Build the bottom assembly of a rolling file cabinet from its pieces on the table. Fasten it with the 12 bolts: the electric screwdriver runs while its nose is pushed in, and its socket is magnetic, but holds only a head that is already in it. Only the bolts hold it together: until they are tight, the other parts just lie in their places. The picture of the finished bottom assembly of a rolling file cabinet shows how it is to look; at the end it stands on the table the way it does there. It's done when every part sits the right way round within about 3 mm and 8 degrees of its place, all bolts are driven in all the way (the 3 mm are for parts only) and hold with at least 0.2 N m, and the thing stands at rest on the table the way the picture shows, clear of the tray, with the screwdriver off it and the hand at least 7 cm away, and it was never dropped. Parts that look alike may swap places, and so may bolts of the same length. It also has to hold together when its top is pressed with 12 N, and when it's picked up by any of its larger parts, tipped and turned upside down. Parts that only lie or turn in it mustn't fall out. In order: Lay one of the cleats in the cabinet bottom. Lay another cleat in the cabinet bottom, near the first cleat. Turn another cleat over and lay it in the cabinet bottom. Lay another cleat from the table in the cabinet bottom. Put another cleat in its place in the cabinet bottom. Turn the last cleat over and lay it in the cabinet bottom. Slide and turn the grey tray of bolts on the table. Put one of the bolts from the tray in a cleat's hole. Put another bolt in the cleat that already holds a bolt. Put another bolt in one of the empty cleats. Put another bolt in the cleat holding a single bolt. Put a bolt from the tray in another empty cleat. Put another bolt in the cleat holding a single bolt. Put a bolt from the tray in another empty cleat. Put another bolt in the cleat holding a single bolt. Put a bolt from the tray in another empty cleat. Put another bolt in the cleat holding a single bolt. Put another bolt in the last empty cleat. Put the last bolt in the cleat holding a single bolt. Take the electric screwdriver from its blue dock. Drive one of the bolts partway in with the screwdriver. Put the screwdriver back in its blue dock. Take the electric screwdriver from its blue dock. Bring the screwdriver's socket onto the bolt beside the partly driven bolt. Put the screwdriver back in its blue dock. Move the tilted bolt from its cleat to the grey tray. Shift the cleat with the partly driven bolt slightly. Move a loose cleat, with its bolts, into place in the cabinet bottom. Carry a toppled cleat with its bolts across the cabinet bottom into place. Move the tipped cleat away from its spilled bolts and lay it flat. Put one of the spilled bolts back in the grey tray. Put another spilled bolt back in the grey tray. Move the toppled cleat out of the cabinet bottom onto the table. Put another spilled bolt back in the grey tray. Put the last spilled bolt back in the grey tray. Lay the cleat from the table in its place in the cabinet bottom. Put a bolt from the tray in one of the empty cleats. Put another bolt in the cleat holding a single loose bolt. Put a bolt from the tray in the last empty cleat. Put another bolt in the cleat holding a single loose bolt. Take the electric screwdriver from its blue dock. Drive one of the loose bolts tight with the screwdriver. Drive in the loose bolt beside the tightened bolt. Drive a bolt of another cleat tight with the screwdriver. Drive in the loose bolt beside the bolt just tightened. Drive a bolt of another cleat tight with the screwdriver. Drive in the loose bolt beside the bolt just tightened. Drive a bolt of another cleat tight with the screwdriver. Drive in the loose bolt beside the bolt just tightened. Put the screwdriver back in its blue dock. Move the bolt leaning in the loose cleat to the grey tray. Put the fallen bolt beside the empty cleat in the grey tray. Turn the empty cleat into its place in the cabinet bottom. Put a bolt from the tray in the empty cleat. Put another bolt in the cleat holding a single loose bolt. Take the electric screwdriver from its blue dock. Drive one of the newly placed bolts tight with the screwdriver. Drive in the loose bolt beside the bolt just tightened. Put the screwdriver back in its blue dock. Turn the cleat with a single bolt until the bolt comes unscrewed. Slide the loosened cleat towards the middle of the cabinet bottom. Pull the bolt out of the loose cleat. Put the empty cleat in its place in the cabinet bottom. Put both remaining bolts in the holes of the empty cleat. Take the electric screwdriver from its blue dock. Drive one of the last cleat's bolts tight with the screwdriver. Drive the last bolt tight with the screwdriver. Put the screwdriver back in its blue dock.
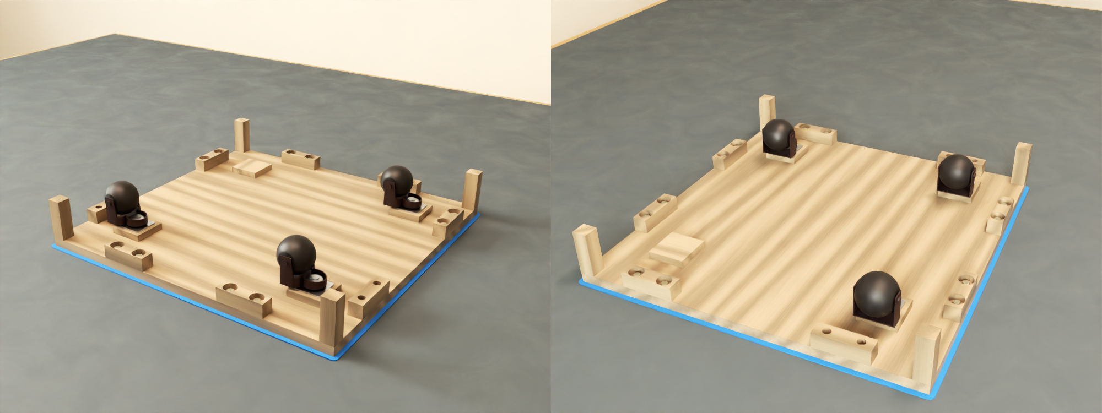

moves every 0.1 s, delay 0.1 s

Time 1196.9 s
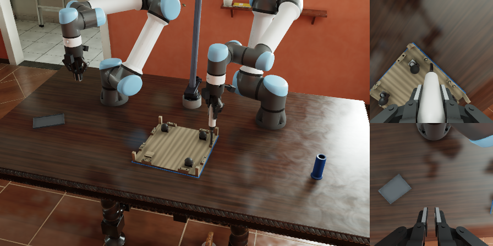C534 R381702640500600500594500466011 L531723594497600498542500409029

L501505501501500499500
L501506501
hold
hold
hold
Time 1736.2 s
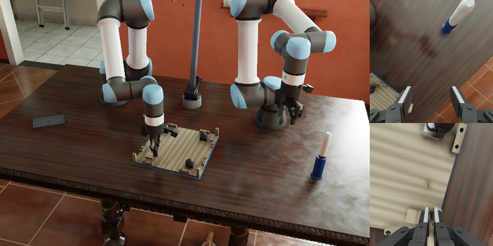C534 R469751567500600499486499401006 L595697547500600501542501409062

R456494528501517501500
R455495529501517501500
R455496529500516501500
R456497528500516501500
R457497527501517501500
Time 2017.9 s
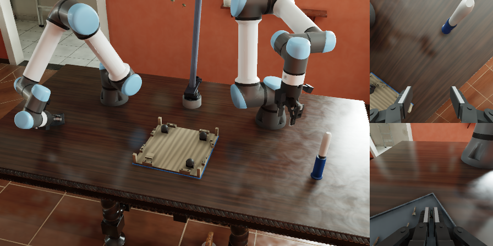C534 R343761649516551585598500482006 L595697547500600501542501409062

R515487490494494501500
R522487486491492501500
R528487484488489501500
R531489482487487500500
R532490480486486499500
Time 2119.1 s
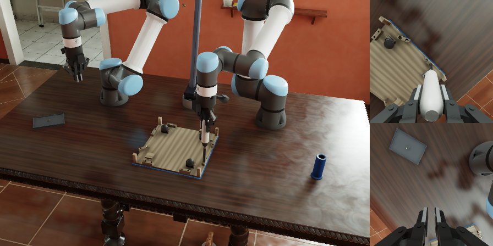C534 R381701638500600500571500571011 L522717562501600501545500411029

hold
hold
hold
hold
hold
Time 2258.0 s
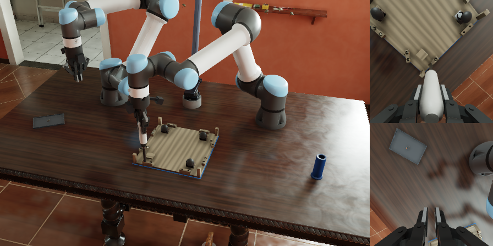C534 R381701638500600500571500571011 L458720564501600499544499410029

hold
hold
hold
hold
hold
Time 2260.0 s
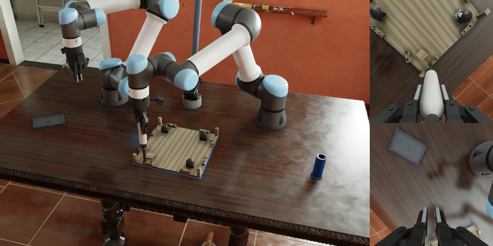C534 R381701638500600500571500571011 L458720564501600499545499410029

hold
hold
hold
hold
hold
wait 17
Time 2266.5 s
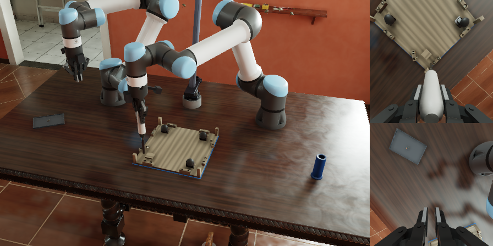C534 R381701638500600500571500571011 L456707570502600499544499410029

L488496529
L489509528
L491516521
L493517514
L497515508
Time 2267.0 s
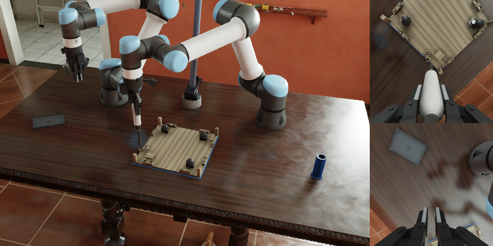C534 R381701638500600500571500571011 L451711583502600499544498410029

L499510504
L500504501
hold
L500499500
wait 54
L501499502
L502498506
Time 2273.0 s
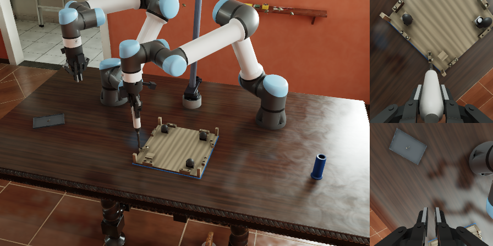C534 R381701638500600500571500571011 L450714584502600499544499410029

L504496514
L507495524
L511495534
L515496543500500501500
L516498545
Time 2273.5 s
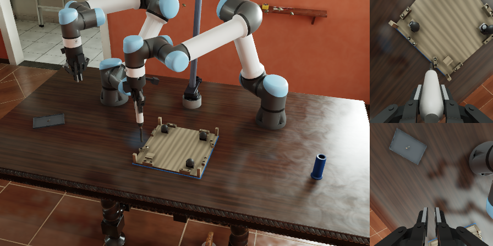C534 R381701638500600500571500571011 L455713596501600499544498410029

L514501541
L512503533
L508502522
L505501513
L502500505
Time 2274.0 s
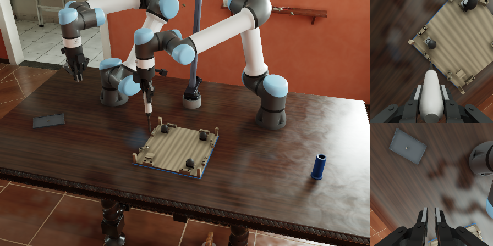C534 R381701638500600500571500571011 L461714614500600499544499410029

hold
hold
L500499500
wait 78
L503501501
L505503502
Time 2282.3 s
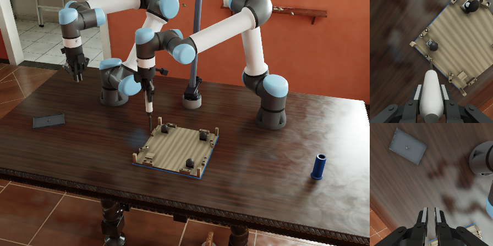C534 R381701638500600500571500571011 L462714615501600499544499410029

L506505502
L505505502
L503503501
L501502501
L500502500
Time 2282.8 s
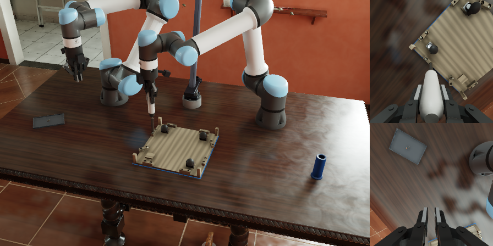C534 R381701638500600500571500571011 L464716615501600499544499410029

hold
L499501500
L499501500
L499502500
hold
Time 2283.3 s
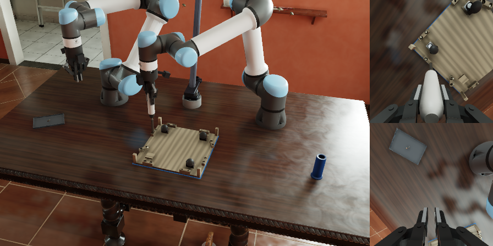C534 R381701638500600500571500571011 L463718615501600499544499410029

L499501501
L499501501500500501500
hold
hold
hold
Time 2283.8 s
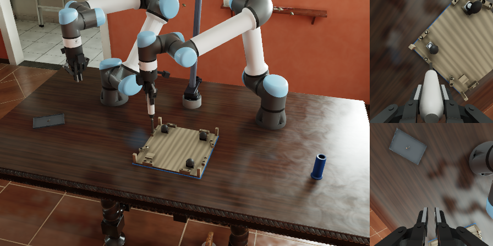C534 R381701638500600500571500571011 L463718616501600499544499410029

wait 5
L499501501
hold
hold
hold
hold
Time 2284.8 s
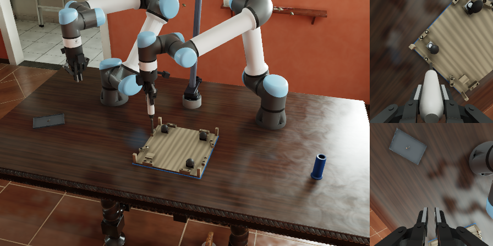C534 R381701638500600500571500571011 L463718616501600499544499410029

hold
hold
hold
hold
hold
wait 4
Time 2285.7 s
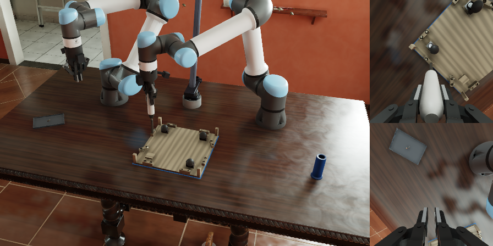C534 R381701638500600500571500571011 L463718616501600499544499410029

hold
hold
hold
hold
hold
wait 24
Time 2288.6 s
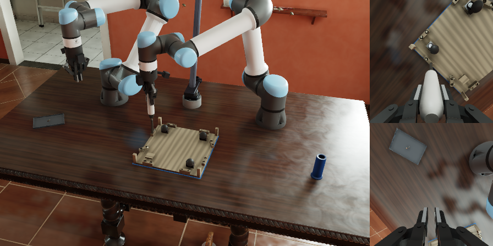C534 R381701638500600500571500571011 L463718616501600499544499410029

hold
hold
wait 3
L501500499
hold
hold
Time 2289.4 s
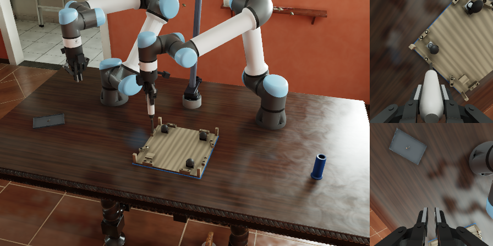C534 R381701638500600500571500571011 L463718616500600499544499410029

hold
hold
hold
hold
hold
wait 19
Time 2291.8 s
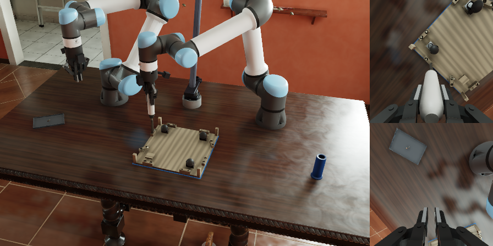C534 R381701638500600500571500571011 L463718616500600499544499410029

hold
hold
hold
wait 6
L500501500
L500505500
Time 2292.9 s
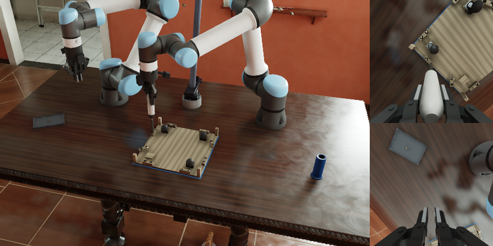C534 R381701638500600500571500571011 L463718616500600499544499410029

L500508500
hold
hold
L501505501
L501506501
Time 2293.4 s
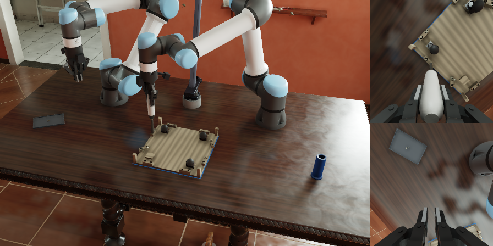C534 R381701638500600500571500571011 L463719616500600499545499410029

hold
L500506500
L501507500
hold
hold
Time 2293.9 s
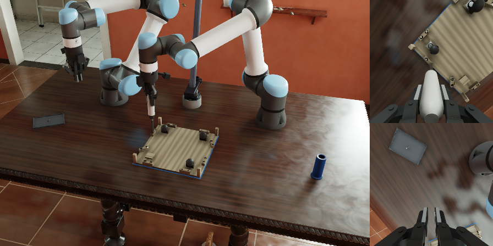C534 R381701638500600500571500571011 L464719616500600499545499410029

hold
hold
hold
hold
L500507501
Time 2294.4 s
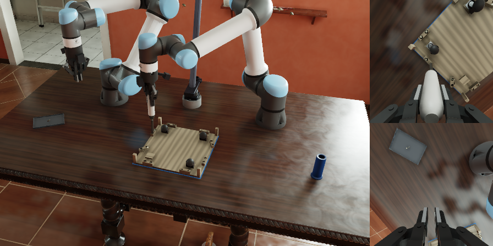C534 R381701638500600500571500571011 L464719616500600499545499410029

hold
hold
hold
hold
hold
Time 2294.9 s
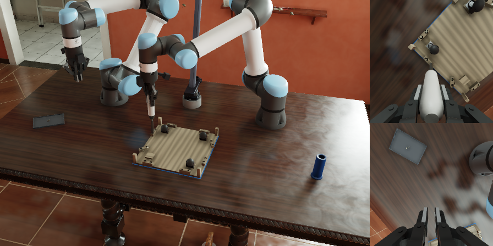C534 R381701638500600500571500571011 L463720616500600499545499410029

L501506500
hold
L500504500
L500500500
L499496500
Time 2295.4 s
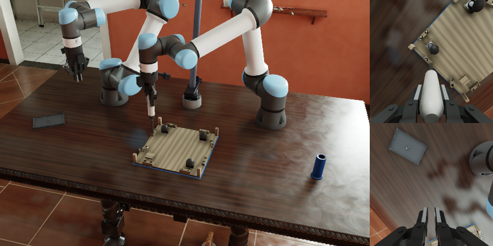C534 R381701638500600500571500571011 L463719616500600499545499410029

L499495500
L499495500
hold
hold
L500499500
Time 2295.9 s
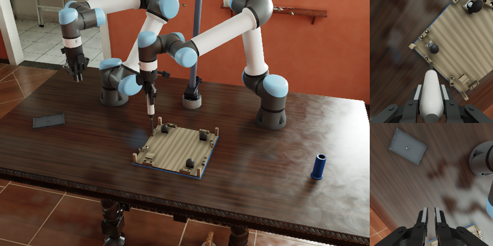C534 R381701638500600500571500571011 L463718616500600499544499410029

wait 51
L500498501
L500494503
L501489507
L500489511
L499493513
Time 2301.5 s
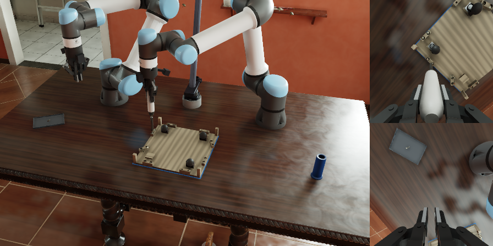C534 R381701638500600500571500571011 L463714618500600499544499410029

L500498509
L500499503
hold
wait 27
L501499500
L502500500
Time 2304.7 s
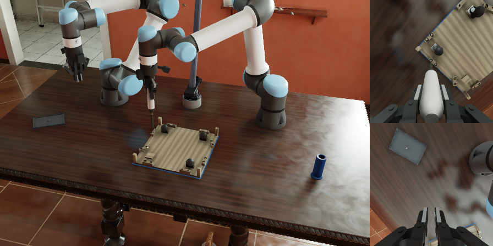C534 R381701638500600500571500571011 L463714621500600499544499410029

L504501500
L507502499
L509502499
L510503499
L509504499
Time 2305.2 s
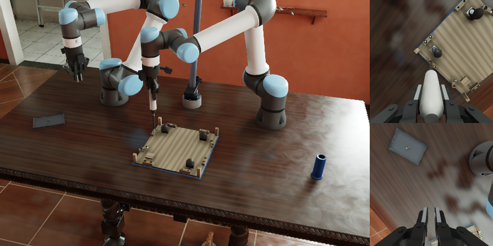C534 R381701638500600500571500571011 L466715621500600499544499410029

L506505499
L503506499
L501507500
L501507500
L500506501
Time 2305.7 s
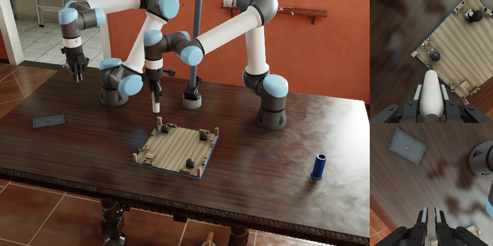C534 R381701638500600500571500571011 L469719620500600499544499410029

L500504501
hold
hold
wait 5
L499499500
hold
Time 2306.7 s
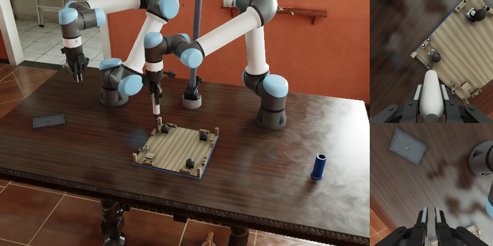C534 R381701638500600500571500571011 L469720620500600499544499410029

L499499500
L499499500
L499499500
hold
hold
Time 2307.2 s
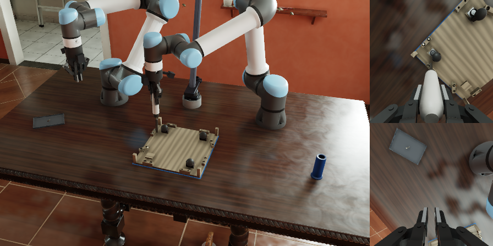C534 R381701638500600500571500571011 L468720620500600499544499410029

L500499500
hold
hold
hold
hold
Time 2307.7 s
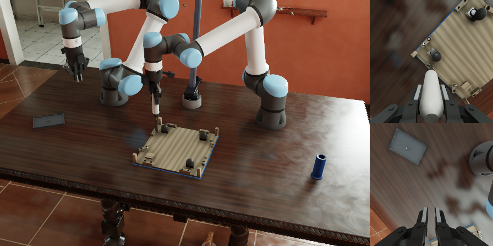C534 R381701638500600500571500571011 L468720620500600499544499410029

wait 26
L501498500
L502495500
L501492500
L500490500
L500489500
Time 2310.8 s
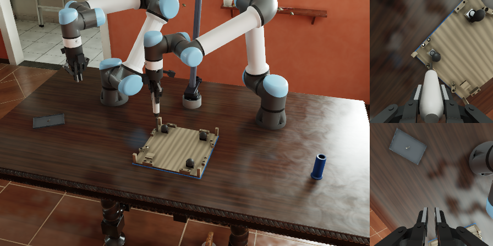C534 R381701638500600500571500571011 L469718620500600499544499410029

L500490500
L500493500
hold
hold
L500499500
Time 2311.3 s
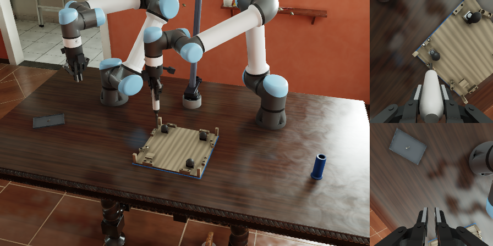C534 R381701638500600500571500571011 L469715620500600499544499410029

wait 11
L499498499
L496496497
L493495494
L488497491
L486500489
L487501490
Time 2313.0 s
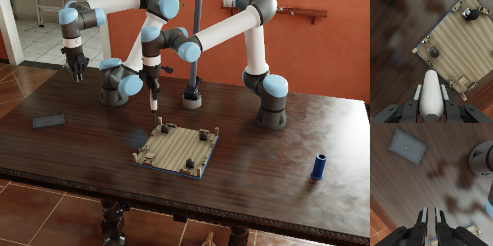C534 R381701638500600500571500571011 L465713617500600499544499410029

L489501492
hold
L499500498
hold
L500499500
